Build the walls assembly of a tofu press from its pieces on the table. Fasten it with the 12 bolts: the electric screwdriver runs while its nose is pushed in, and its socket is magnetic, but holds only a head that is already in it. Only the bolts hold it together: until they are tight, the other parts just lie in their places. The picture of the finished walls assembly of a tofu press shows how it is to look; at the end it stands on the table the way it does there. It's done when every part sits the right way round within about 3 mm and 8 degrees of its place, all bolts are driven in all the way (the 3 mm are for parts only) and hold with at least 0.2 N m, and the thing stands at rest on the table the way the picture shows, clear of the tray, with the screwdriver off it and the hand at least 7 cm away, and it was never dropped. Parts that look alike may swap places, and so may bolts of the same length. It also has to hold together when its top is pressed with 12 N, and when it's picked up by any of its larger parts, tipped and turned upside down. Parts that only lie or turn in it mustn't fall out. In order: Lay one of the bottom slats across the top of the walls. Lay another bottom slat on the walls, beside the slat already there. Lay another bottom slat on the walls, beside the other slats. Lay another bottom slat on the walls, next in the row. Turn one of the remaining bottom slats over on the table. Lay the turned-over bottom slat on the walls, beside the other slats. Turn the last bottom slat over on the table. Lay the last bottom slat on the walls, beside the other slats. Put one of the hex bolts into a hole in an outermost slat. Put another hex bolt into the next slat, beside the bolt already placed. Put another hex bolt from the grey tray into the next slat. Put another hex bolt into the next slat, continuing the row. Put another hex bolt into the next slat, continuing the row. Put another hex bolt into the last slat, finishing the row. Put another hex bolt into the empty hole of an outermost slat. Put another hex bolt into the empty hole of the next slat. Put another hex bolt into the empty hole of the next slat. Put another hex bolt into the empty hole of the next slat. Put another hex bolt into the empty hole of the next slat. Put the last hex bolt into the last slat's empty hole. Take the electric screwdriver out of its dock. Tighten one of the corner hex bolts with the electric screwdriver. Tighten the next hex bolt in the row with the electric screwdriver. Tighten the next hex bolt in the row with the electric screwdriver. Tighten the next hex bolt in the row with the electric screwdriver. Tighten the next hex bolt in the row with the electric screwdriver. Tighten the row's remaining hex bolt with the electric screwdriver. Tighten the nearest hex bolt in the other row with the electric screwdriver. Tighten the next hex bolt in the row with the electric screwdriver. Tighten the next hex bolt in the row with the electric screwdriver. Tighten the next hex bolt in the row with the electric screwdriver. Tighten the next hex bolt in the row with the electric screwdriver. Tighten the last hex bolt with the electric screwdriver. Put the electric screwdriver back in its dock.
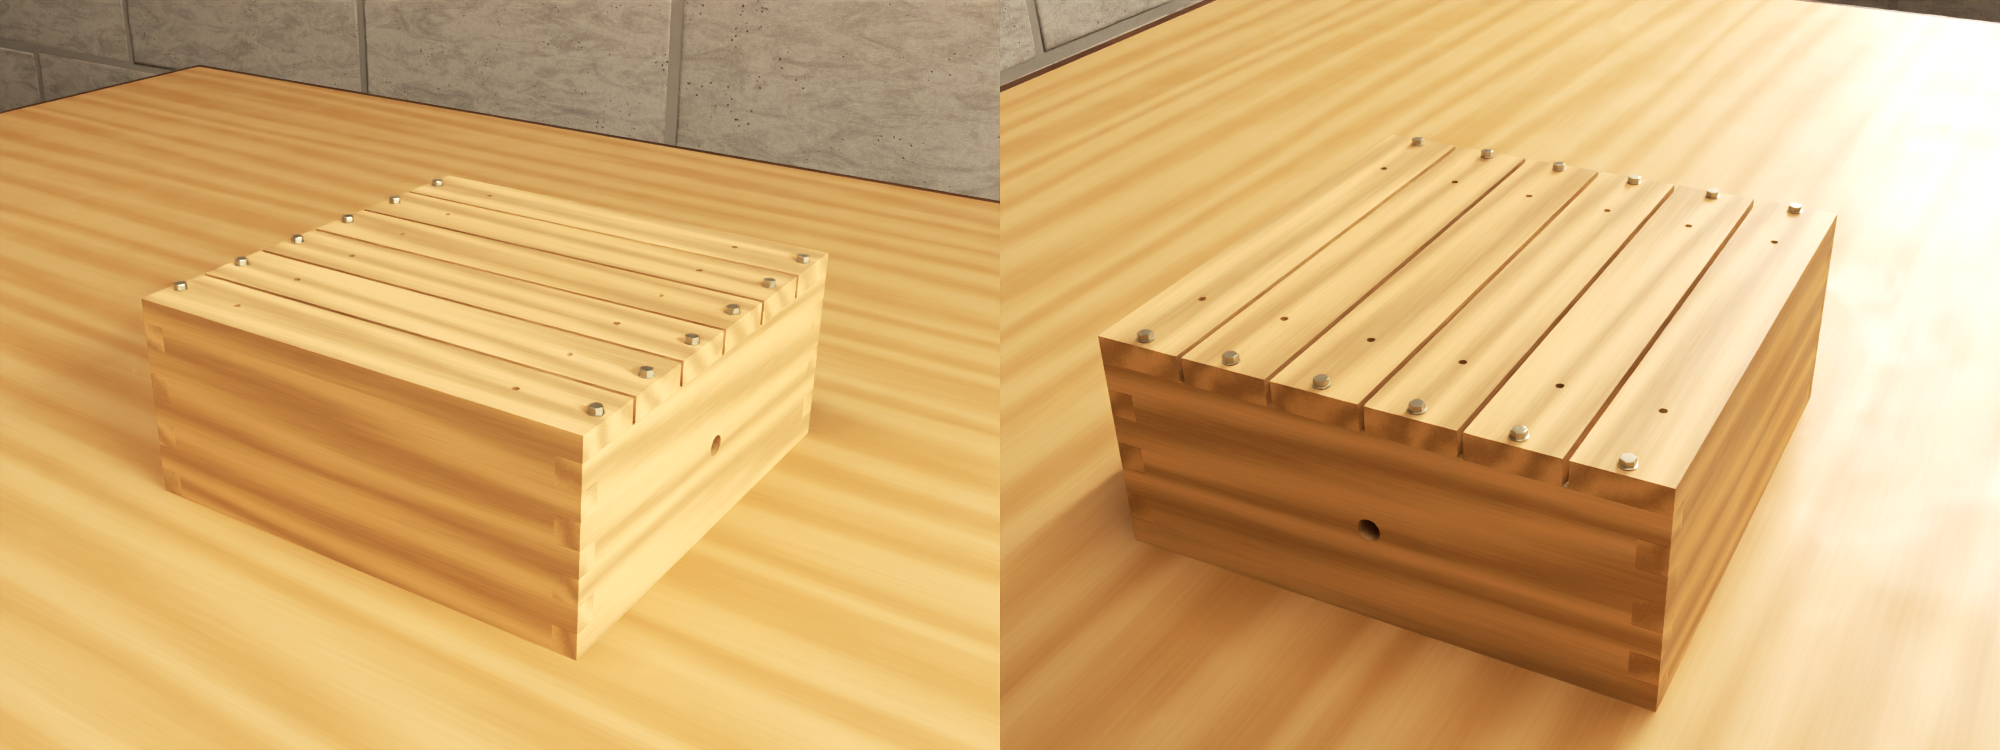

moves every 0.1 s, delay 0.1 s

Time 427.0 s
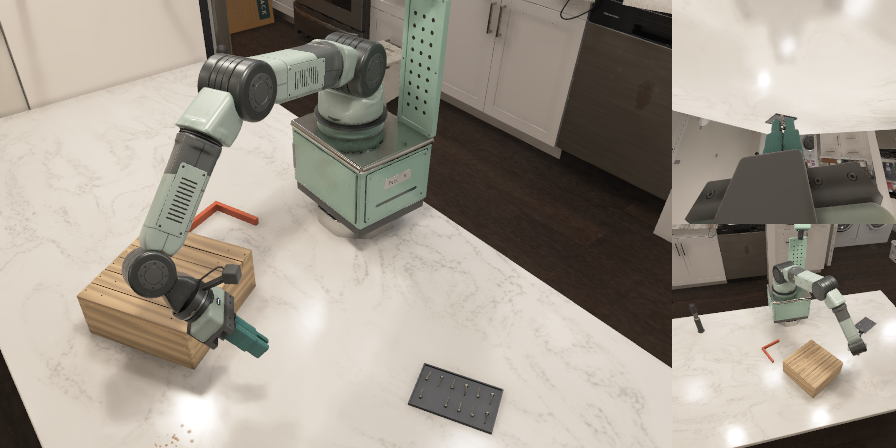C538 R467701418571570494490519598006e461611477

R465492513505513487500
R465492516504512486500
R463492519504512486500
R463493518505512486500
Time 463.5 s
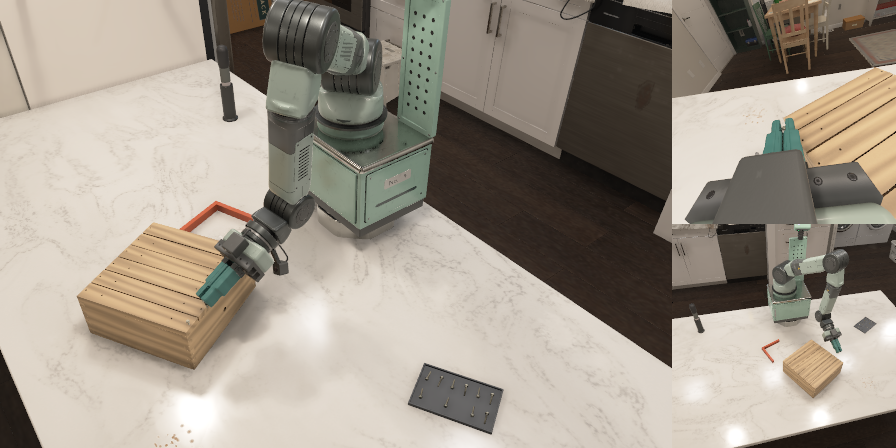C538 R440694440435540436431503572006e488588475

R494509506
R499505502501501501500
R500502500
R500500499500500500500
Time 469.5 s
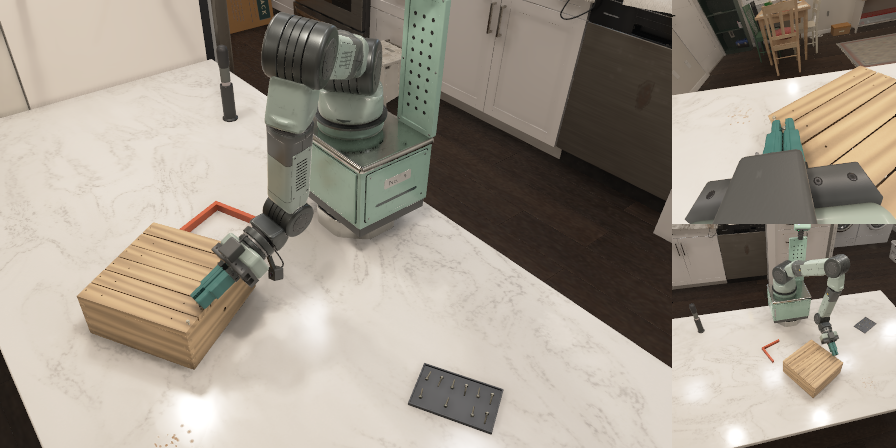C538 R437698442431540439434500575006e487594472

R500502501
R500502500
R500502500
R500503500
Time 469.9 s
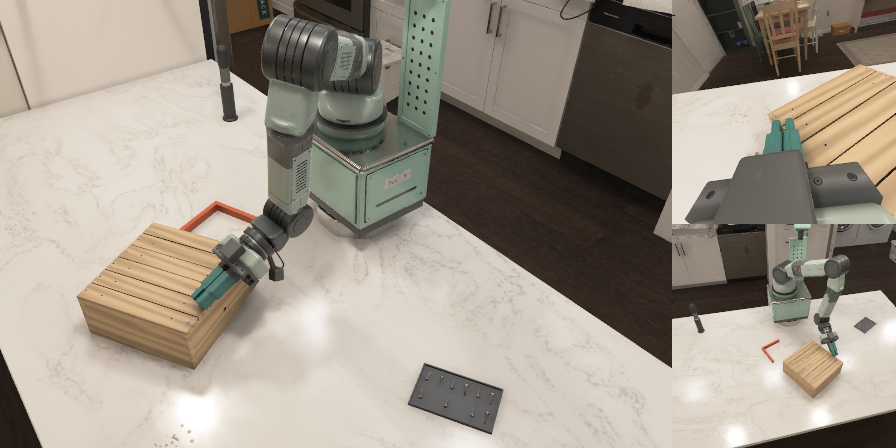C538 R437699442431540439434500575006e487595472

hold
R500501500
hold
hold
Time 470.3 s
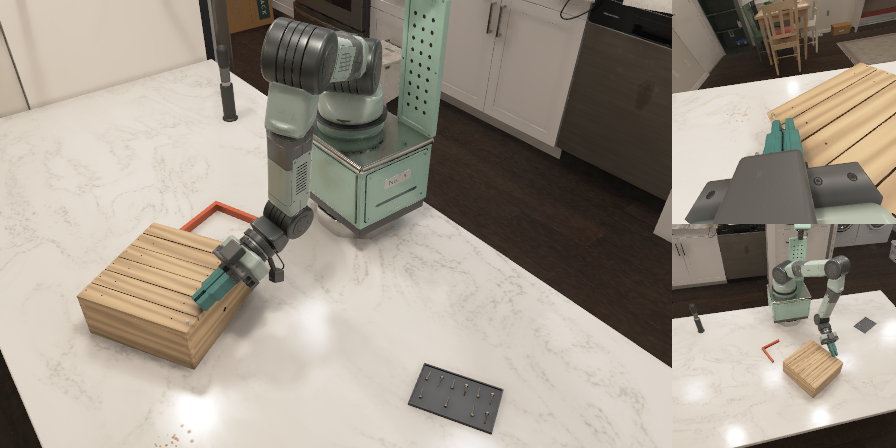C538 R438700442431540439434500575006e487595471

hold
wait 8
R500500500500500500514
R500500500500500500506
hold
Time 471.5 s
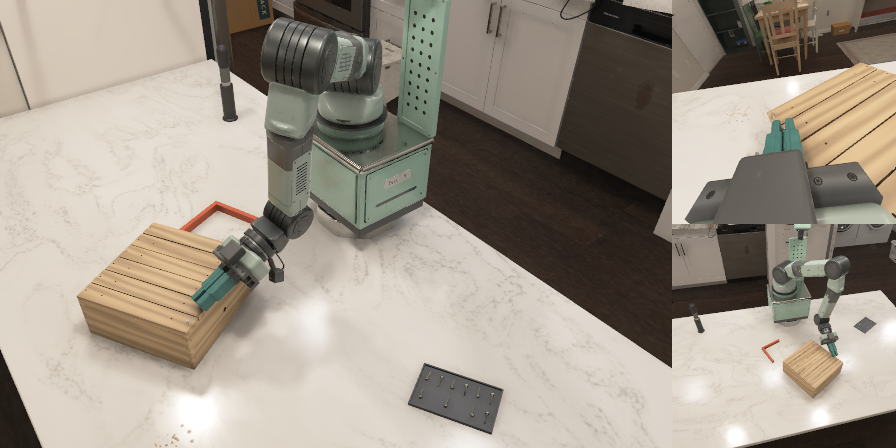C538 R438700442431540439434500575007e487595471

hold
hold
hold
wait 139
R502496498
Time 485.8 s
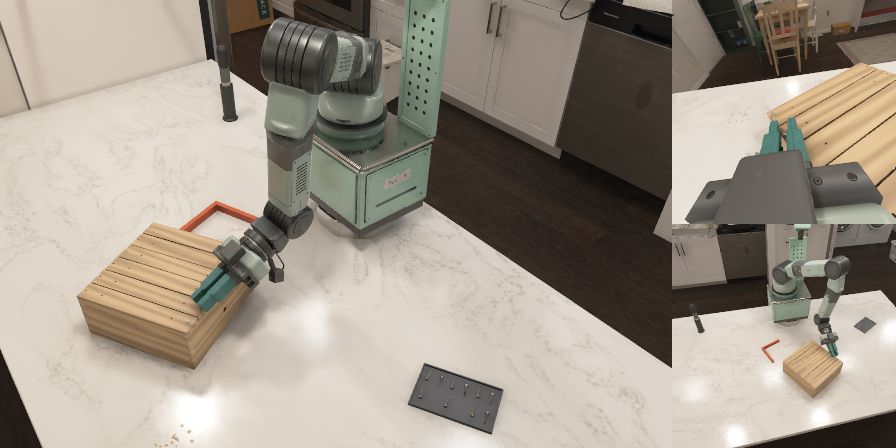C538 R438700442431540439434500575012e487595471

R507492495500499499500
R517495487501497497500
R528500480502496496500
R537504477502496496500
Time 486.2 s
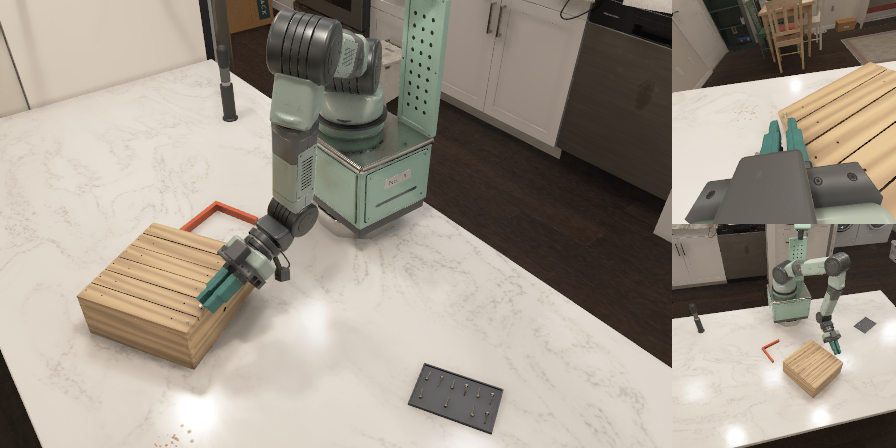C538 R444698437435543438431501573012e491591472

R542506476503495495500
R546508476503494495500
R547508478503494495500
R548508480504495496500
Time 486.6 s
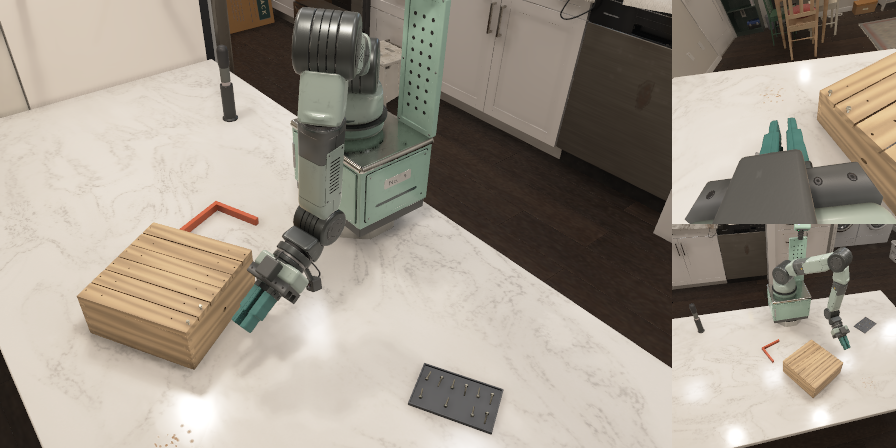C538 R461701428442549435426503568012e497591472

R548507483504495496500
R551509484504495496500
R549510486504495497500
R552510487504495497500
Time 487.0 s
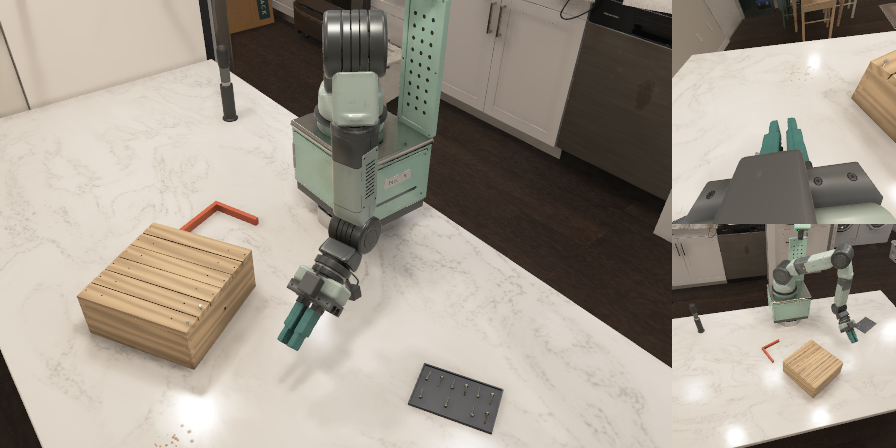C538 R484705419451557434421504562012e510591470

R552509490504495497500
R552510493504496497500
R551511496504496498500
R550512496503496498500
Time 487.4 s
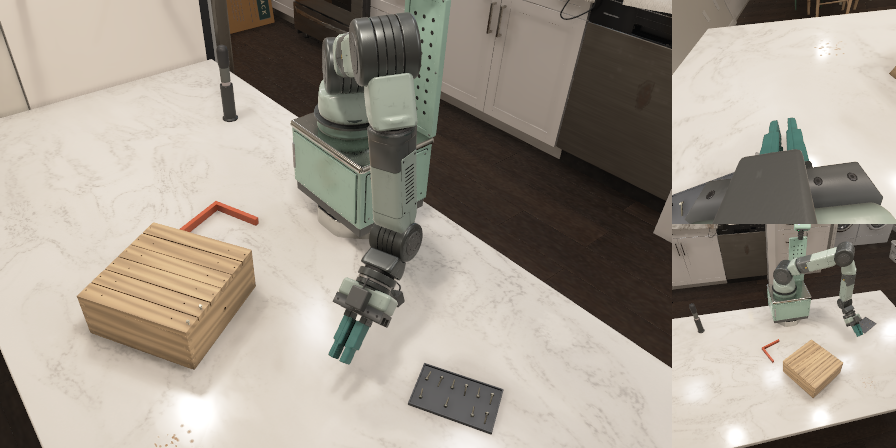C538 R503708416456562434418504558012e519592470

R550514497504495498500
R548514499504496499500e521512499
R547512502503496499500
R548513506503496499500
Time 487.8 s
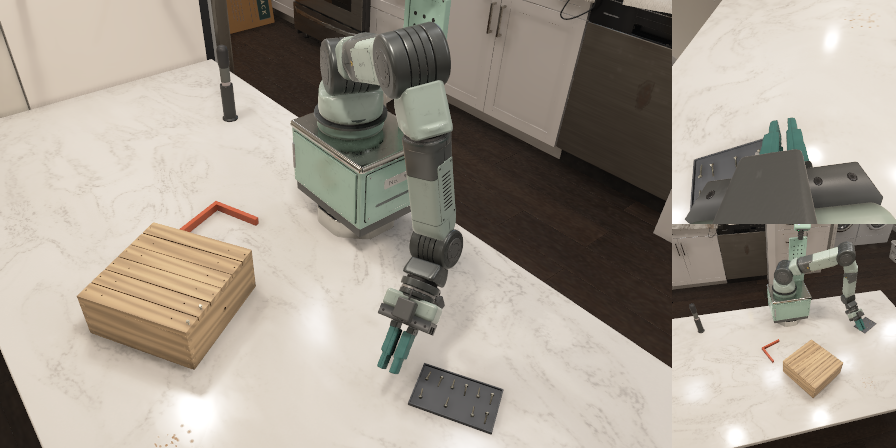C538 R524714415462566435415502553012e529597470

R548514509503496500500
R541514510503497500500
R530512508502498500500
R519511505
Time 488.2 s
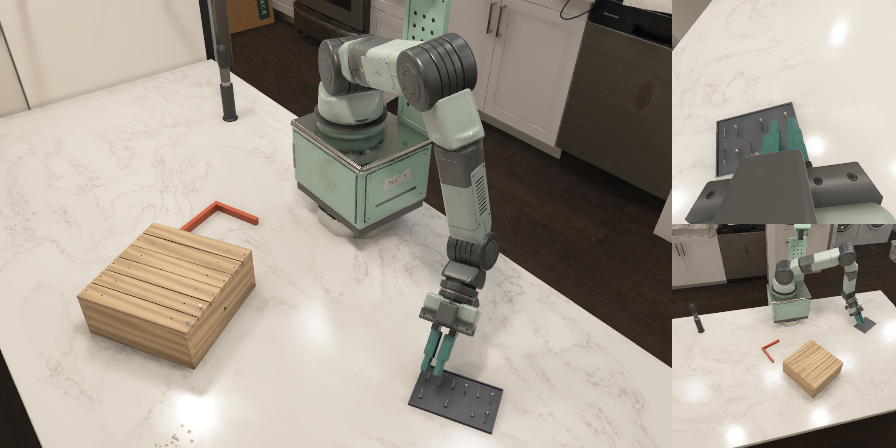C538 R543720418465569436412501548012e540602471

R509509502501499500500
R503506502
hold
R500500500
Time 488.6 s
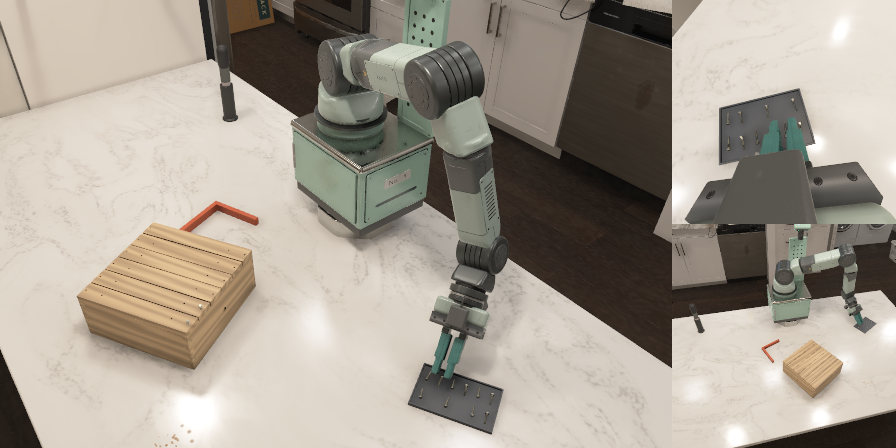C538 R546723419466570437412500548012e543606471

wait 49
R500501500
R500503500
R500504500
R501504500
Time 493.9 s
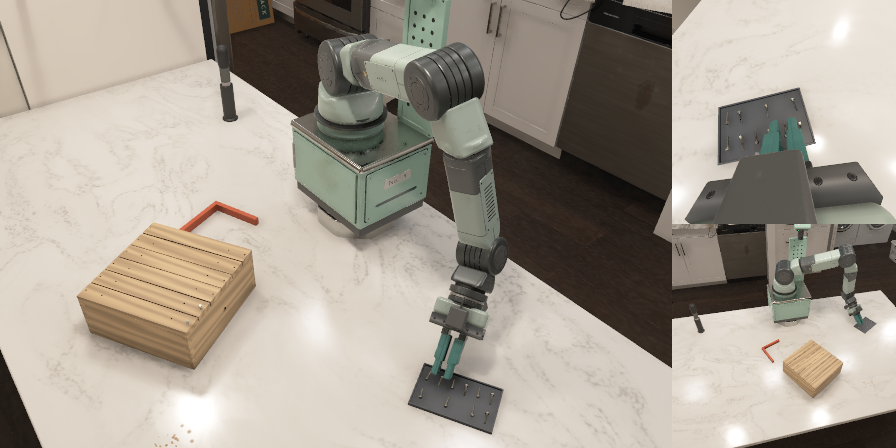C538 R546724419466570437412500548012e543606470

R501505500
R500504500
R500503500
R500502500
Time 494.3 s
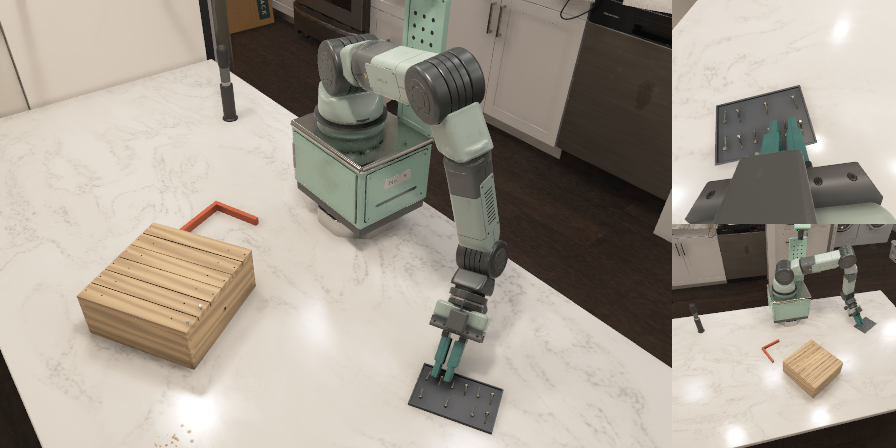C538 R547726419466570437412500548012e543608470

R500502501
R500502501
hold
hold
R500502500500500500488
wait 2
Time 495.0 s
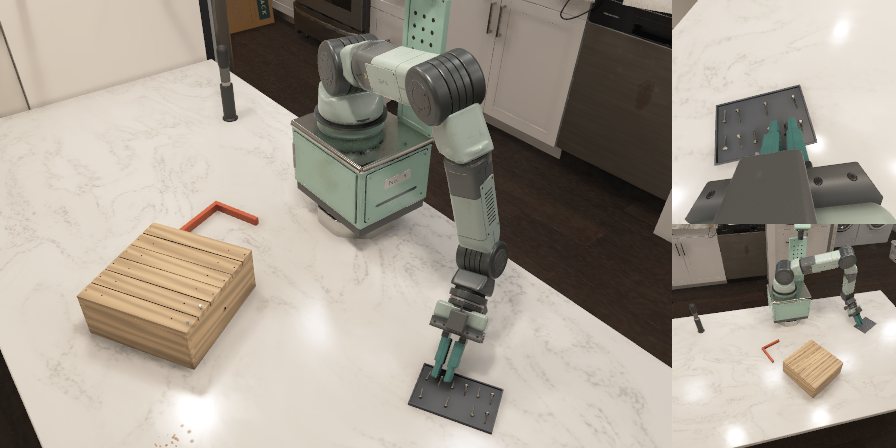C538 R547726419466569436412500548009e544608470

hold
hold
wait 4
Re504499502
hold
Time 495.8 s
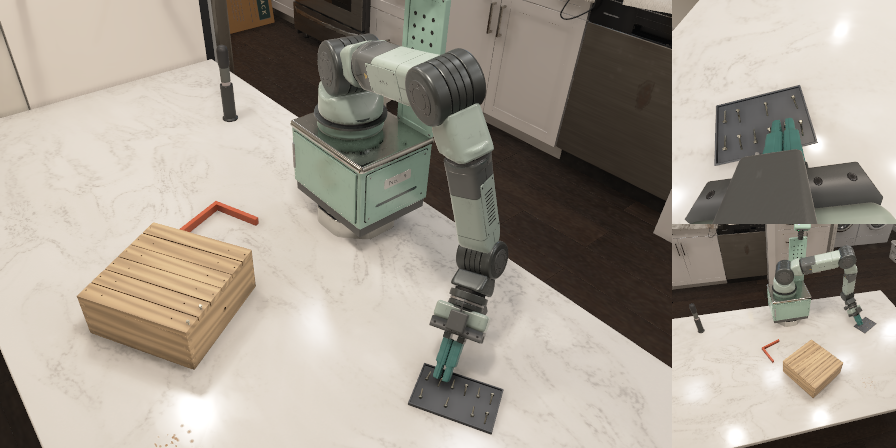C538 R547726419466569436412500548006e544608470

R500502501
hold
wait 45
R499498501501500499500
R497491501501500498500
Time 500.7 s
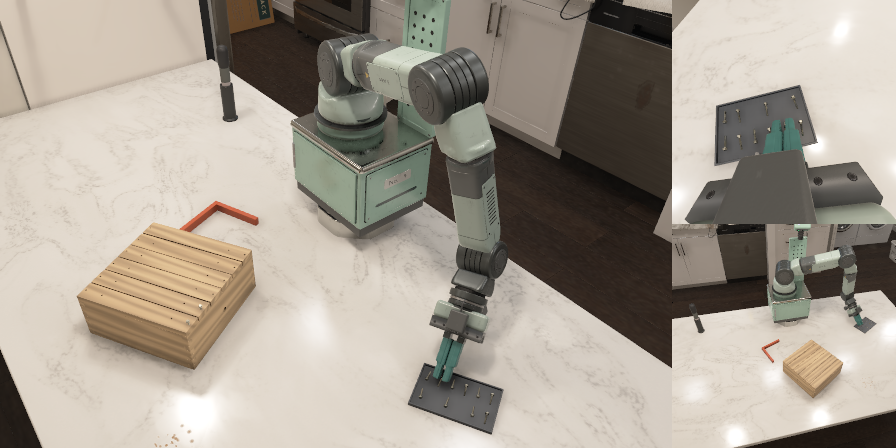C538 R547726419466569436412500548006e545608471

R491483499501501496500
R482478497503502491500
R473475495504503487500
R467472493505504484500
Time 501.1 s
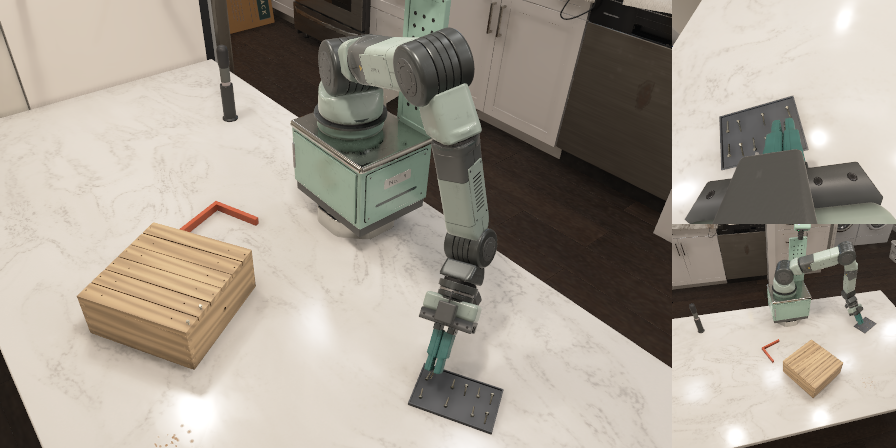C538 R541718418471574439413507549006e538600471

R465471494505504482500
R466472496504504482500
R467472498503504482500
R465470498503505482500
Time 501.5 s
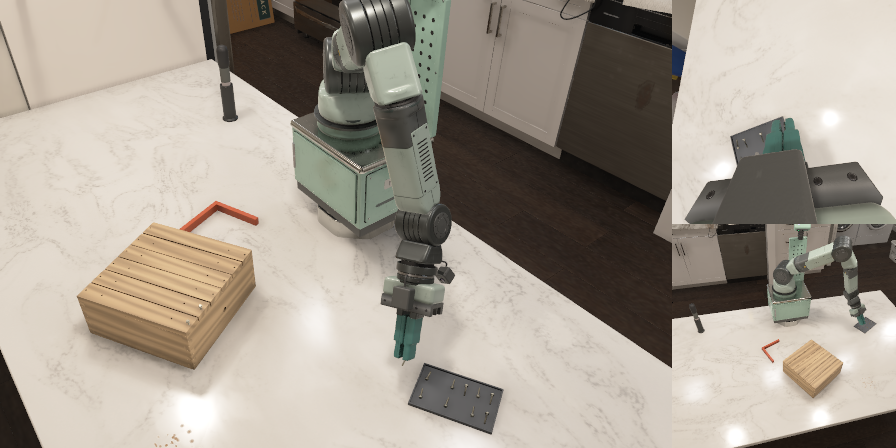C538 R527706417488582445421526555006e516585474

R463471499504505482500
R462475501504505482500
R459479504505506482500
R456482507506507483500
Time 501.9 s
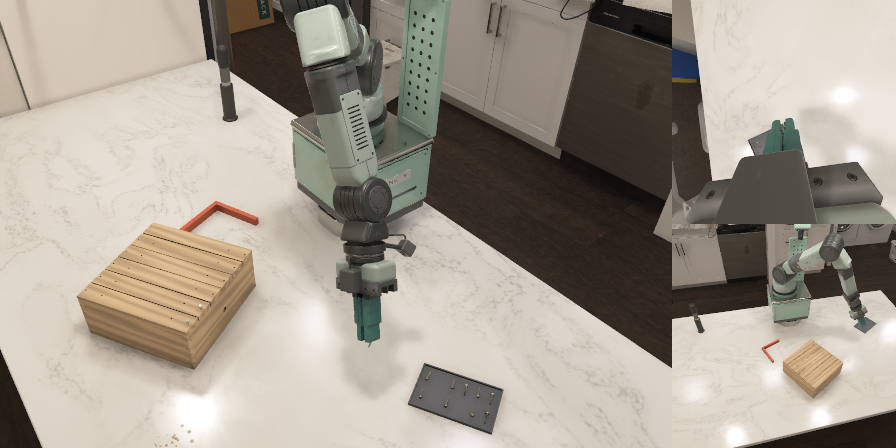C538 R511695417507586449434542563006e492575483

R455487509507507484500
R456493510508507485500
R457498512510508485500
R455501514511508486500
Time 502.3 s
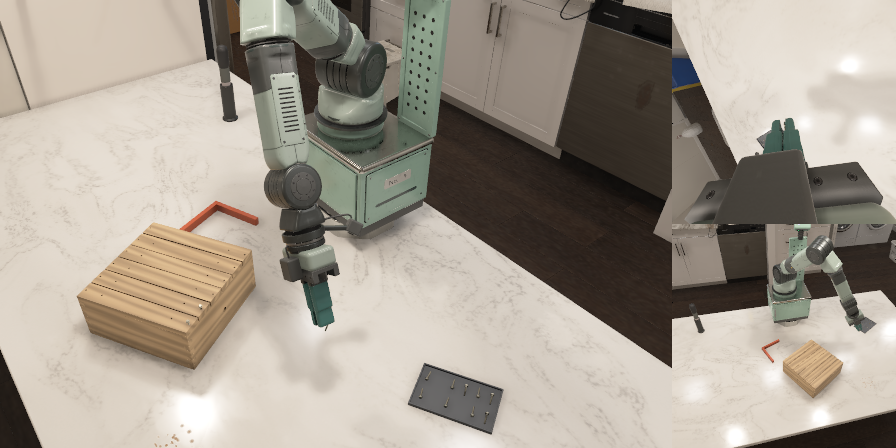C538 R490690422524588458455548575006e472573495

R457502516512508488500
R456502520513508489500
R458504522513508490500
R457507523514509490500
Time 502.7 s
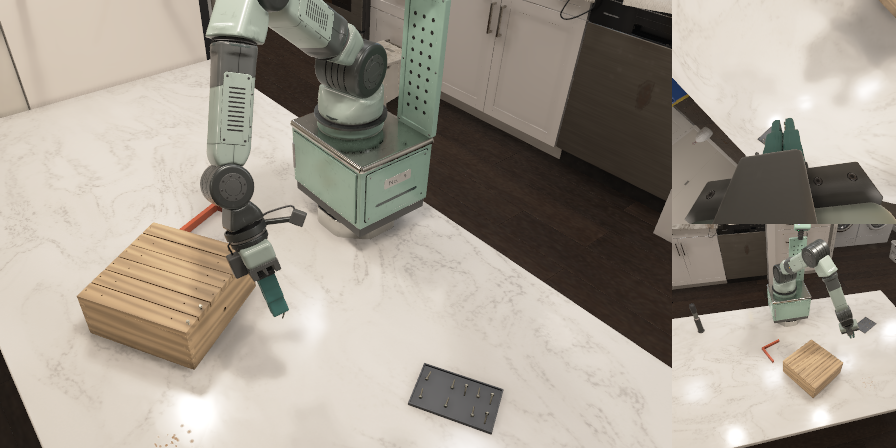C538 R474691430534589469470541586006e468574496

R457509523515509491500
R459508524515508492500
R461508526515508492500
R463507527515508492500
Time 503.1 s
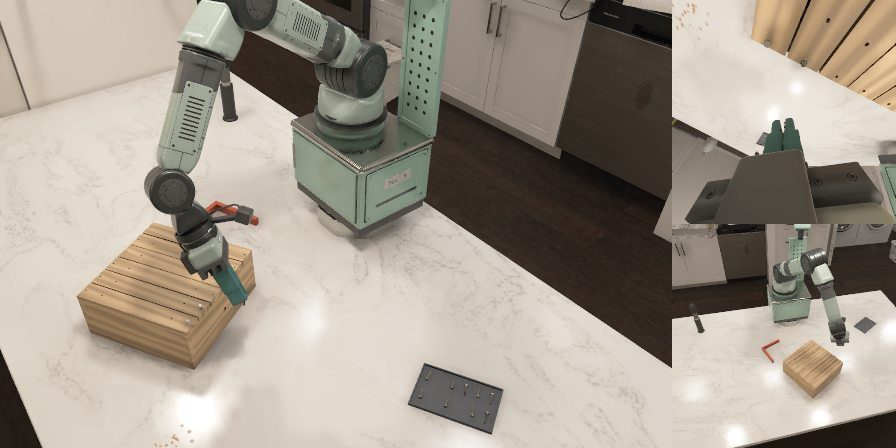C538 R456694440543589483487525596006e461580495

R466507527514507493500
R473507523511506494500
R481508518508505495500
R489509511505503497500
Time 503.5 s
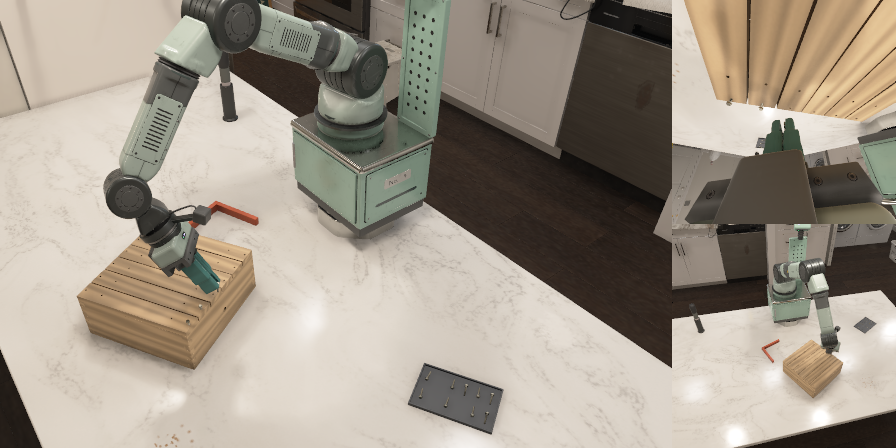C538 R443697451551586494499508600006e454588495

R496508504
hold
R500501499500500500500
hold
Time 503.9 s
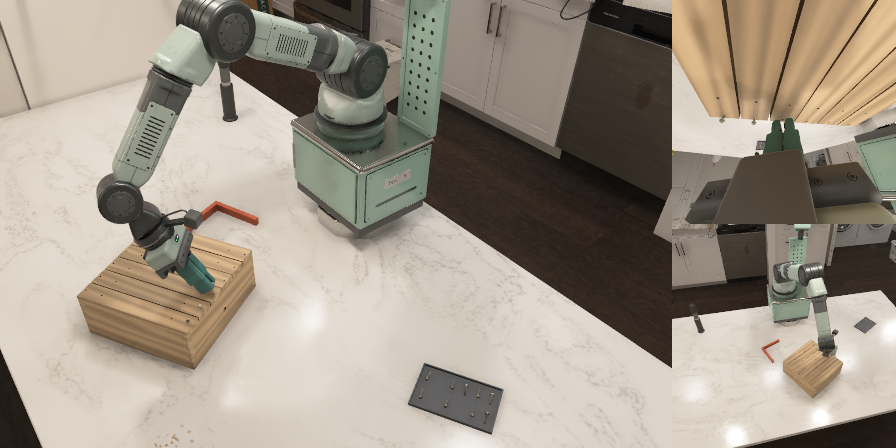C538 R441699453553585496500505600006e452591494

hold
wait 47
R500501500
R499502499
R499502499
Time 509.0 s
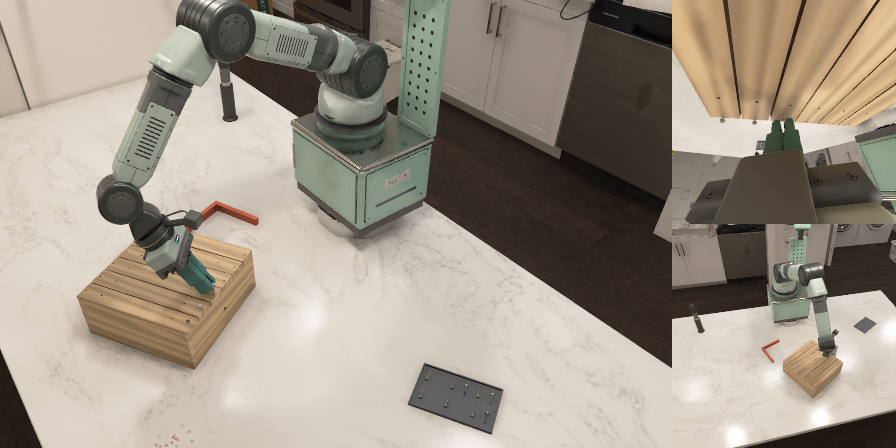C538 R441700452553585496500505600006e452592494

R500502500
R500502500
R500502500
R500502500
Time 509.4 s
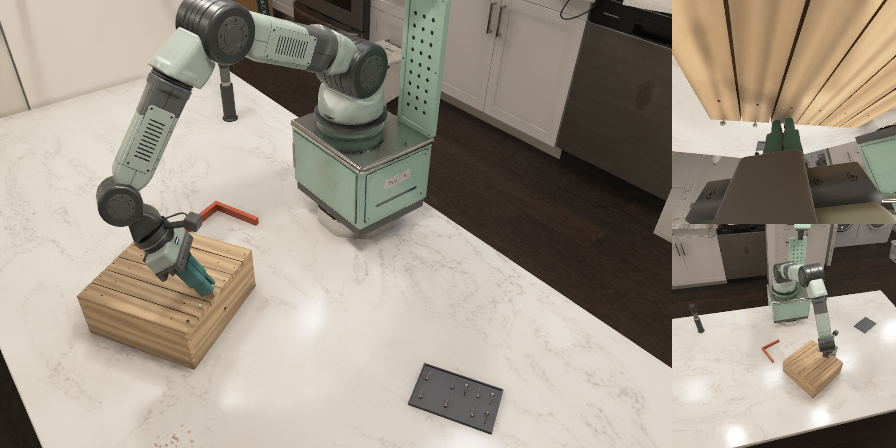C538 R441700452553585496500505600006e451593494

hold
R500501500
R500501500
R500501500
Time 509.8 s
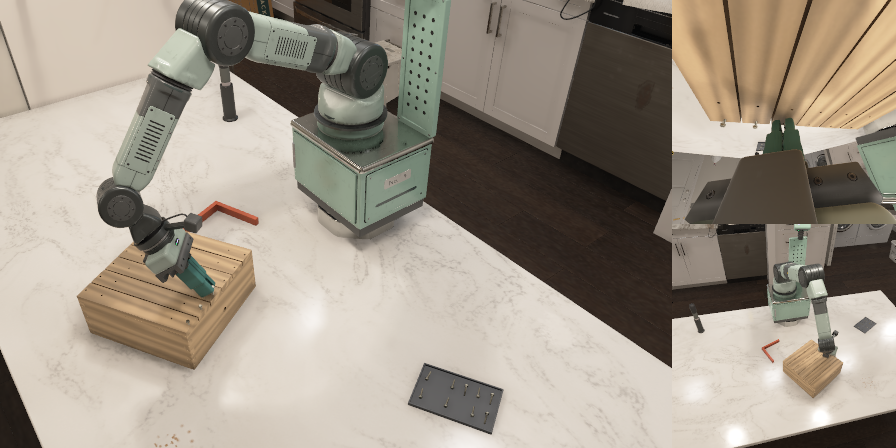C538 R441701452553585496501505600006e451593494

hold
hold
hold
hold
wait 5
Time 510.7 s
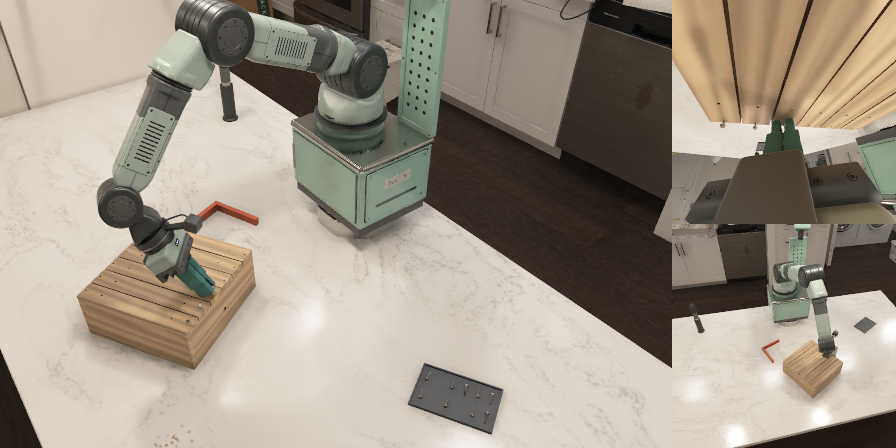C538 R441701452553585496500505600006e451593494

hold
hold
hold
R500500500500500499514
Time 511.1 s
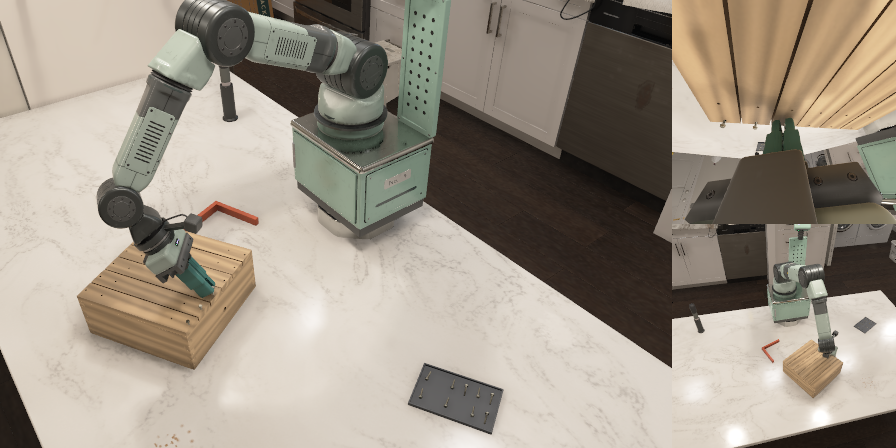C538 R441701452553585496500505600006e451593494

R500500500500500499506
R500500500500500500500
hold
hold
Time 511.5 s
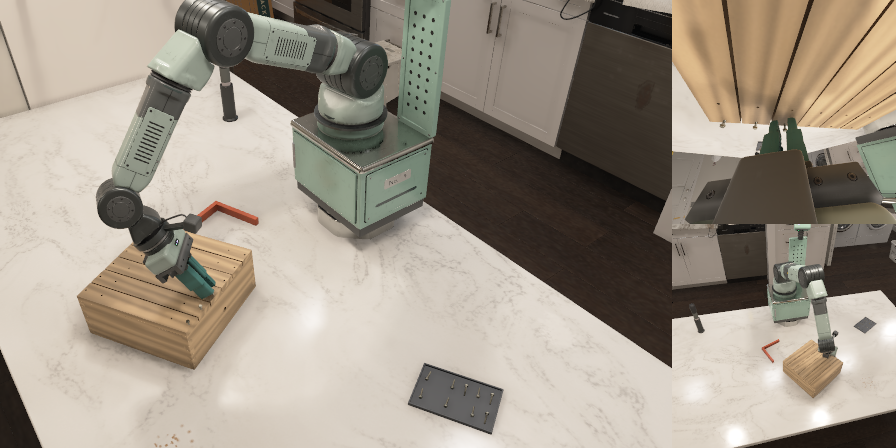C538 R441701452553585496500505600012e451593494

hold
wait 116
R501497499500499500500
R503491497499498500500
R510488490498496501500
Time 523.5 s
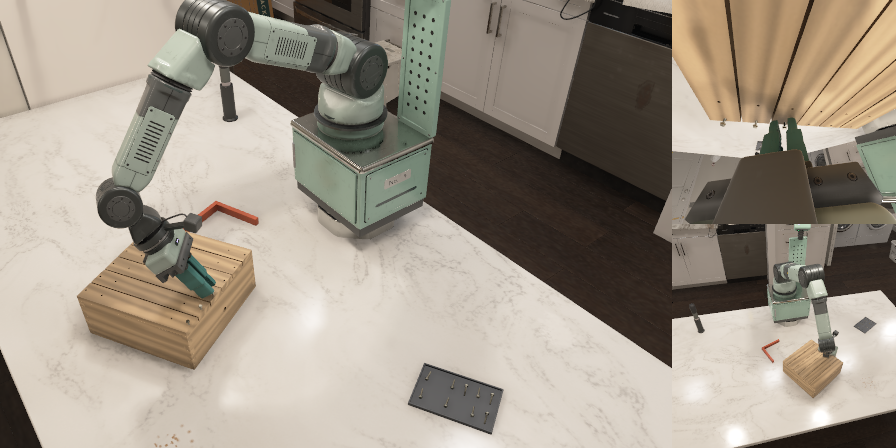C538 R441700452553585496500505600012e451593494

R519490481496492502500
R529492473494488502500
R537491467493485503500
R542491465493484503500
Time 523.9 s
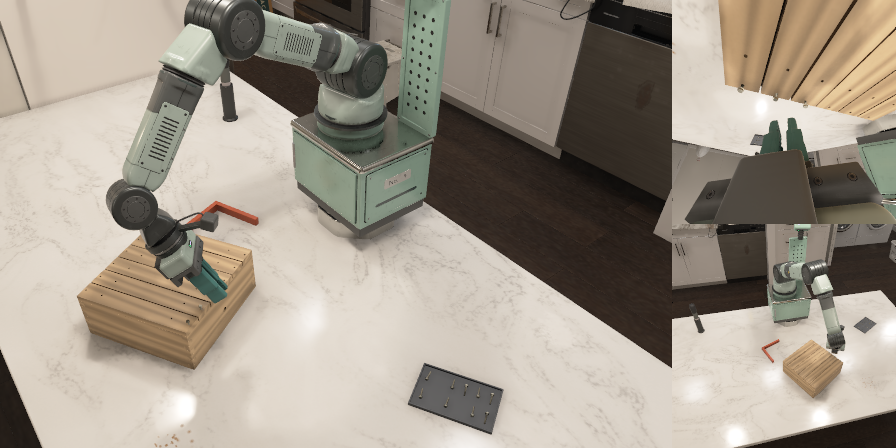C538 R450696443551586497486511598012e456590492

R541492468493484503500
R542494471493484504500
R544496473494484505500
R545498475494484505500
